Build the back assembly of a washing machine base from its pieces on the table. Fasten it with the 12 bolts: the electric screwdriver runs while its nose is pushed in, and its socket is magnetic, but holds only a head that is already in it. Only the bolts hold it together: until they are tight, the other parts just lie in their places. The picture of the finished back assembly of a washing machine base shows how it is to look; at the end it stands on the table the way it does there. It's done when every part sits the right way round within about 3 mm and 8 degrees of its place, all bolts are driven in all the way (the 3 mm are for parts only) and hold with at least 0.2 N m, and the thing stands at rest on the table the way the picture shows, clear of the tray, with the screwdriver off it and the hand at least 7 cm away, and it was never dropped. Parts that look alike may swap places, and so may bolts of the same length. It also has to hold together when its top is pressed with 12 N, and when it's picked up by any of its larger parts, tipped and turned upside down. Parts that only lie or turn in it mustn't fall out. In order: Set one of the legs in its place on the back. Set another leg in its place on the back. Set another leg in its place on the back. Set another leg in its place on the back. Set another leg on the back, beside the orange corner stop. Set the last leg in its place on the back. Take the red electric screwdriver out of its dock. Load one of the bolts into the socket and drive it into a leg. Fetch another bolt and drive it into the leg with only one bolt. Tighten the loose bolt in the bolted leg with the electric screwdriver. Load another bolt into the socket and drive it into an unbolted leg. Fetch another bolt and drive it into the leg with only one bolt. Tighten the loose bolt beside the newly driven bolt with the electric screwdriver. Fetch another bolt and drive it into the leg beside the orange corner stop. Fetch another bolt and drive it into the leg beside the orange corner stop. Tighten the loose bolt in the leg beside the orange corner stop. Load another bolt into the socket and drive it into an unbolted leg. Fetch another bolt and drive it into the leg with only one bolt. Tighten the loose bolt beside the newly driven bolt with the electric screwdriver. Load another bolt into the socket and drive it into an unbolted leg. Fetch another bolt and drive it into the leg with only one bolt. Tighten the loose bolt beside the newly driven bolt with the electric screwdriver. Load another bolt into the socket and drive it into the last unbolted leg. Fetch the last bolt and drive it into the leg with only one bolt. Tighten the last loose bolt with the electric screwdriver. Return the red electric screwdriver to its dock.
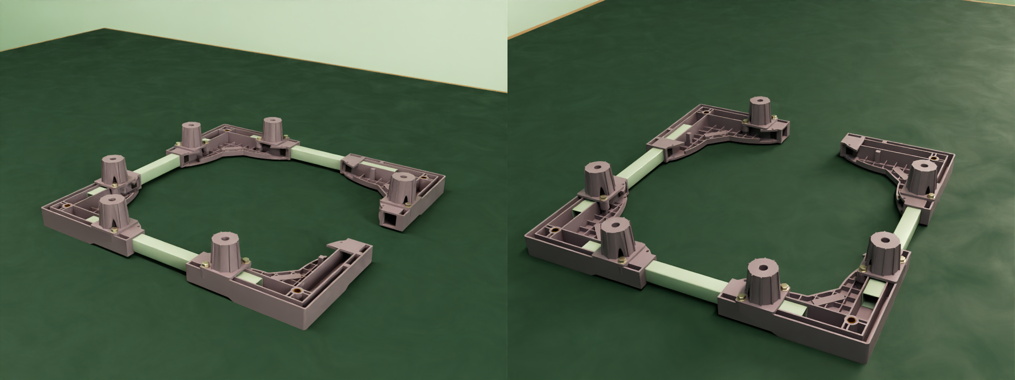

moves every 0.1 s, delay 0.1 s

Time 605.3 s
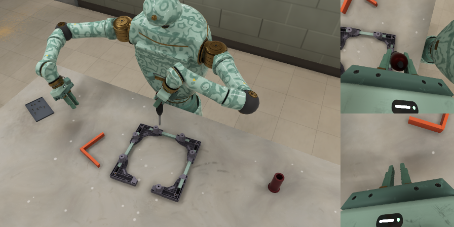C548 R381769506541588475476484404010e366717589 L488741479462591518543499590031e576714456

R447508524504493514500 L499505500
R447506524504493514500 L500501500
R448506524505492514500e500492503
R447506524505492514500 L501499501
R447506523505493514500
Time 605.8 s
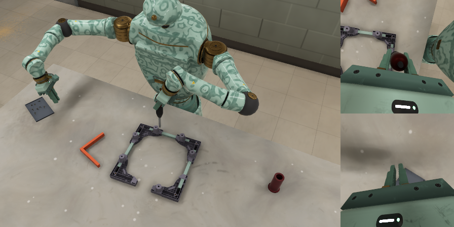C548 R354773518522597485493486401010e366714591 L488743479462591518543499590031e576715456

R447506523505493514500
R450507521505493513500
R459509518504494510500
R469512515504495508500
R481515510503497506500
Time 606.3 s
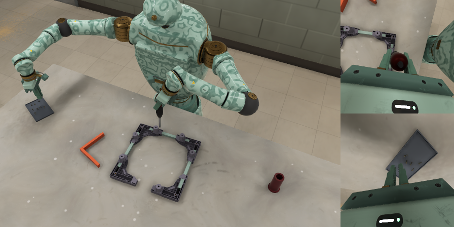C548 R331777528505600494506494400010e366715590 L488743479462591518543499590031e576715456

R491515505
R497511502
R500507501
R500503501
hold
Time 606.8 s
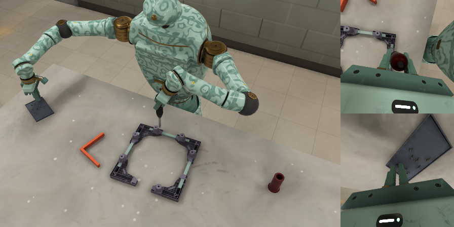C548 R329783529502600495507495400010e366716590 L488743479462591518543499590031e576715456

hold
hold
hold
hold
hold
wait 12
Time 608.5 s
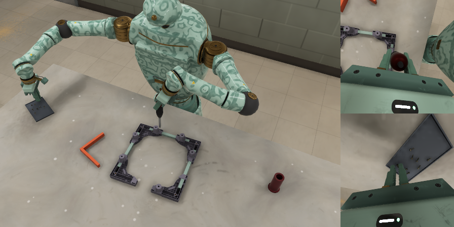C548 R329783529502600495507495400010e366716590 L488743479462591518543499590031e576715456

hold
hold
hold
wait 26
L500499500
L500499499
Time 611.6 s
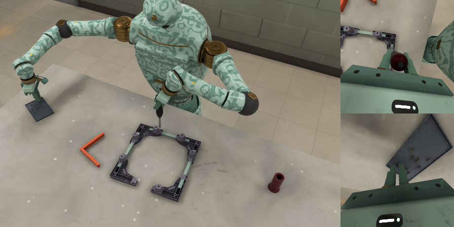C548 R329783529502600495507495400010e366716590 L488743479462591518543499590031e576715456

L500500498
L500501497
L499501497
L500501498
L500501499499500499500
